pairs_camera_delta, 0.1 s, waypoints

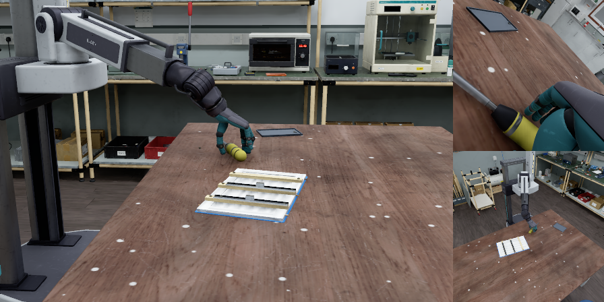R 23 -6 1500, 0 96 26, 94 -9 32, 55, tips 15 12 122, 21 83 123, 4 83 123, -12 83 120, -27 85 106. Base. Camera 1165, 0 -97 -26

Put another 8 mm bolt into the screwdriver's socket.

position x=+0 y=-29 z=-8 rotation rx=+0.0 ry=-0.5 rz=-0.1 grip=+1 thumb thumb_x=+0 thumb_y=+0 thumb_z=+0 index index_x=+0 index_y=+0 index_z=+0 middle middle_x=+0 middle_y=+0 middle_z=+0 ring ring_x=+0 ring_y=+0 ring_z=+0 little little_x=+0 little_y=+0 little_z=+0 | base forward=+0 left=+0 turn_left=+0.0
